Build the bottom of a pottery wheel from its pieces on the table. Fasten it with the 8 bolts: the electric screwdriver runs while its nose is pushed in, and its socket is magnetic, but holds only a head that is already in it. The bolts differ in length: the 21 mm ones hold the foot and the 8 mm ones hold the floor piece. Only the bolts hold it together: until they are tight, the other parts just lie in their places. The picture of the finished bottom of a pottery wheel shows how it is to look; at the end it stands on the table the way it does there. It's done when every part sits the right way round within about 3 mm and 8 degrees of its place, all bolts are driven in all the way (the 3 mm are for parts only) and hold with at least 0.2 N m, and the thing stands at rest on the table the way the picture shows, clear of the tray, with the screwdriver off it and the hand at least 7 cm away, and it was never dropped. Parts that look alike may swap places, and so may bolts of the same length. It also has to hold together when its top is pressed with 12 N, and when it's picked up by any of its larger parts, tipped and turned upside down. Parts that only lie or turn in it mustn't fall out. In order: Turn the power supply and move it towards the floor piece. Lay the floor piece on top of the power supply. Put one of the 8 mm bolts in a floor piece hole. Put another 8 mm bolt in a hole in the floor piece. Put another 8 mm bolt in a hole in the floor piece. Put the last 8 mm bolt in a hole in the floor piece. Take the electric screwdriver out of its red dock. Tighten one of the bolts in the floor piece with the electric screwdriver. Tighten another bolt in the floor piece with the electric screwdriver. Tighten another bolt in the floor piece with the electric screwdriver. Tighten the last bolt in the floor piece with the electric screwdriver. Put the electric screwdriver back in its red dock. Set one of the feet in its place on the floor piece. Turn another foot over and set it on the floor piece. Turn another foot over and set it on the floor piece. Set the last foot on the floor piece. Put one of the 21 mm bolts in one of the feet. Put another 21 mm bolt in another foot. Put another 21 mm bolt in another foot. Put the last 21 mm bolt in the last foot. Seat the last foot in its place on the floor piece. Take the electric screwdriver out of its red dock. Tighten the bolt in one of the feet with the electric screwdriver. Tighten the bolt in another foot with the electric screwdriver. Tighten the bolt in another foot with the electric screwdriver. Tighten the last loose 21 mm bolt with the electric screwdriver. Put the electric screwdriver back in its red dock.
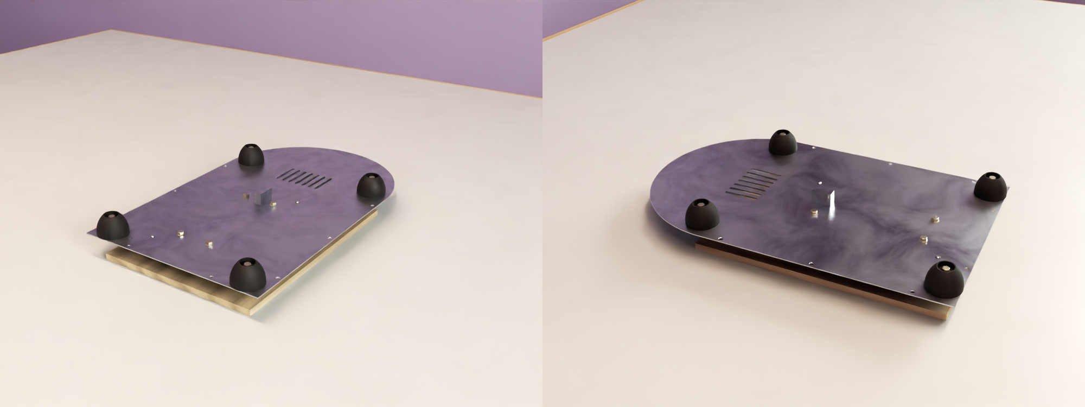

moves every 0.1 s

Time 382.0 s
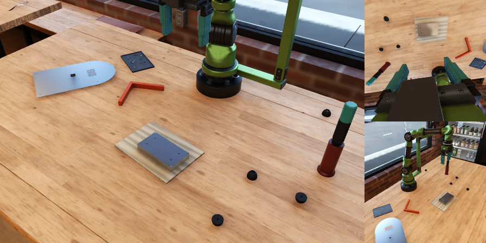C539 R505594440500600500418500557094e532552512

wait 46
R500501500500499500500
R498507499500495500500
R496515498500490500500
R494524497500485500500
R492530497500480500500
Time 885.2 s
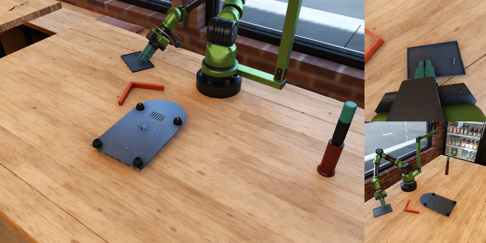C539 R461679566439571465450500586006e563600592

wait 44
R500499499
R500490497501500499500
R499479492502501498500
R499471479503503494500
R498469464505504491500
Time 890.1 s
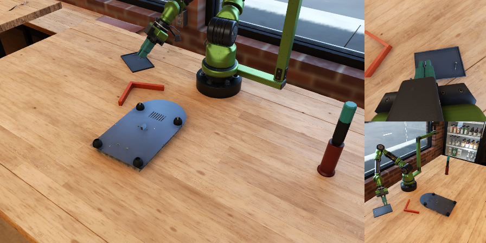C539 R460670560442576469452500588006e561589588

R498472454506504489500
R498477450506505487500
R499481448506505487500
R501485447506505487500
R502488446505505486500
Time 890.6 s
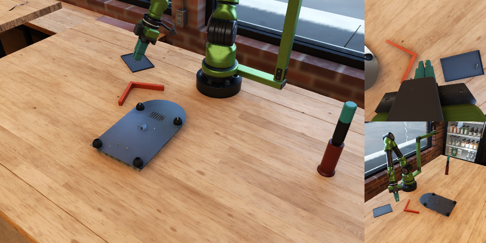C539 R460659533460590484461499592006e542558558

R503489446505506486500
R504490446505506486500
R505492446504505486500
R505494445504505485500
R506495446504505485500
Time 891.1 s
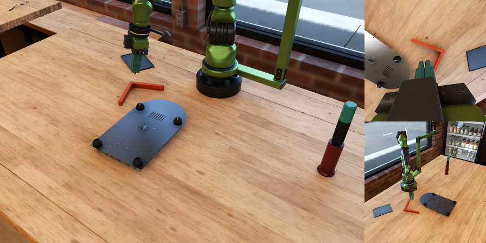C539 R463656505485599496471499596006e531551527

R505495446503505486500
R505497446502505486500
R505498446503505486500
R505499445503505486500
R506500445502506485500
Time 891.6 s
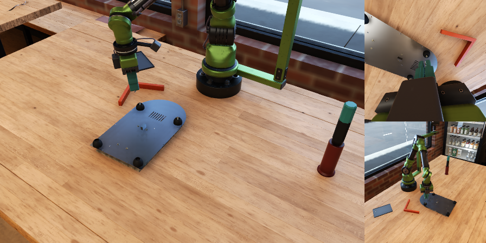C539 R466655476511599503480499598006e526558494

R506501447502506485500
R506501447501505485500
R506502447501505486500
R505503447501506486500e479531470
R505504447501506486500
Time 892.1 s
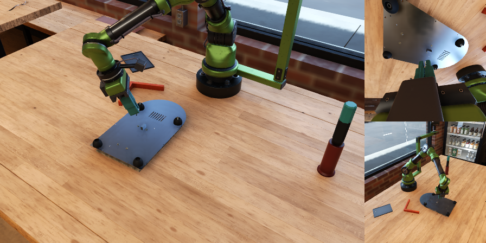C539 R469657447538593504490499600006e516573475

R504505447501506485500
R503506448500506485500
R502508451500505486500
R502509455500505488500
R501510466499504491500
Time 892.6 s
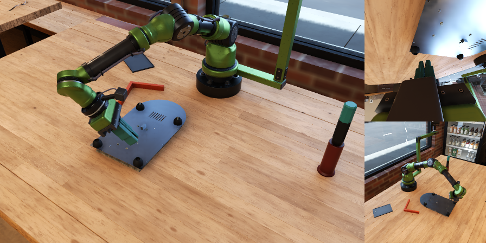C539 R471661422560580501499499600006e500595466

R500512478499503494500
R499512488
R499511494
R499508498499500500500
R499506500
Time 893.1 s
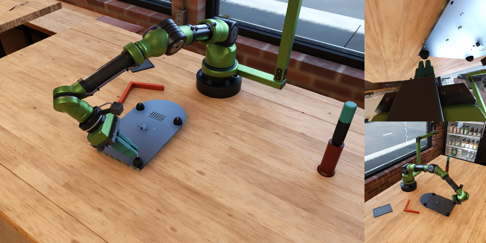C539 R471666417564577499501500600006e495604464

R499504500
R499503500
R500502500
hold
hold
hold
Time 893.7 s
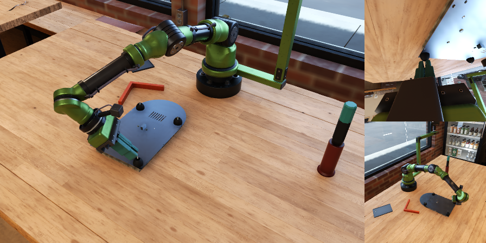C539 R471668417563577499501500600006e495605464

hold
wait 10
R499502500
R499503501
R500503501
R500502500
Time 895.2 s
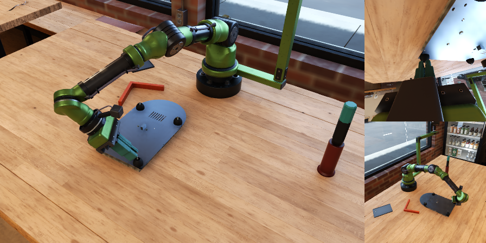C539 R471669417563577499501500600006e495605464

hold
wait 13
R500501500
R500502500
R500502500
R500502500
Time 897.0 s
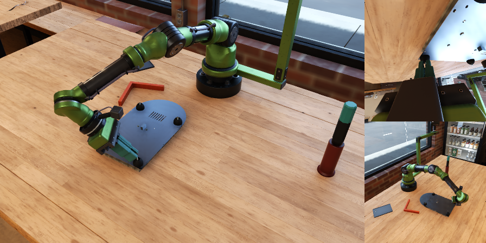C539 R471669417563577499501500600006e494606464

R500502500
R500502500
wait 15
R500501500
R501500500
R501498500
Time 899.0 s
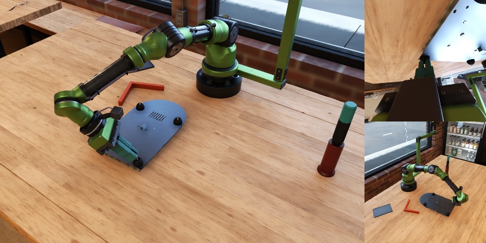C539 R471670417564577499501500600006e494606464

R500497500
hold
hold
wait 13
R501502500
hold
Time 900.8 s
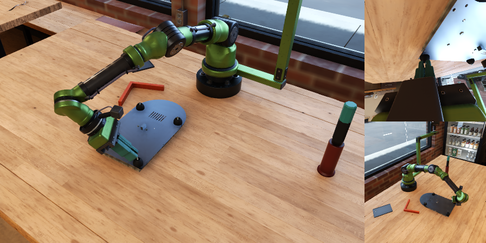C539 R471669417563577499501500600006e495606464

R500502500
R499502500
R499502500
R500502500
hold
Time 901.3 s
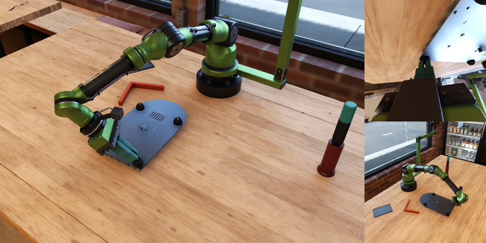C539 R471670417563577499501500600006e494606464

hold
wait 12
R500501499
hold
R500501500
hold
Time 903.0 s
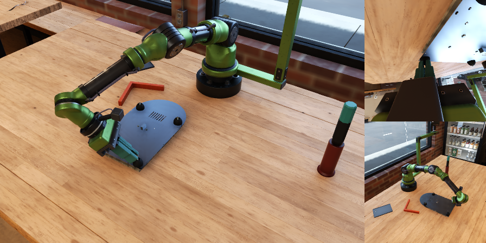C539 R471671417563577499501500600006e494607464

R500501500
R500501500500500500514
R500500500500500500504
R500498500
R500494500
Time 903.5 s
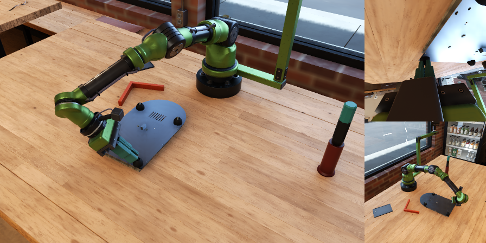C539 R471670417563577499501500600013e494607464

R500492500500500500522
R500491500
R501492500
hold
hold
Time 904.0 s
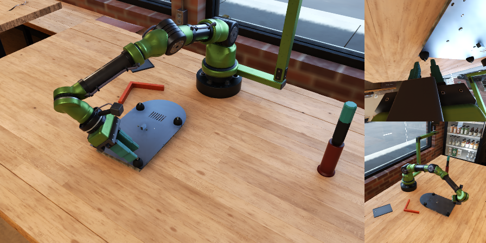C539 R471667417563577499501500600028e495604464

hold
hold
hold
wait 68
R499495503500501500500
R499487507500503501500
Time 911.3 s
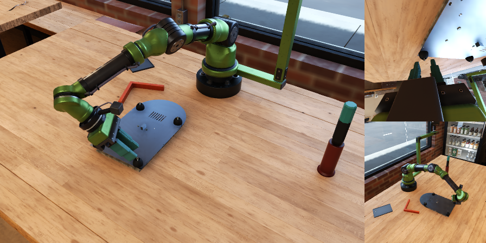C539 R471666418563577498502500600028e495604464

R499482516500508502483e515471504
R498482528501515503500
R496485539501520505500
R496489545502522505500
R496492548502523505500
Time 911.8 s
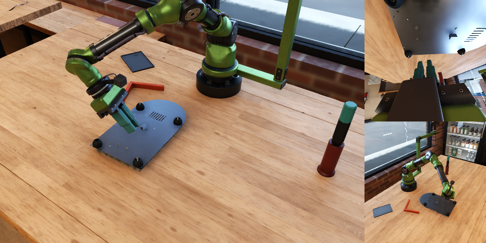C539 R470658436554582481534500594011e506584470

R496494549503524505500
R496495549503525505500e521475515
R496496549504525504500
R496497549504524504500
R495498549505524504500
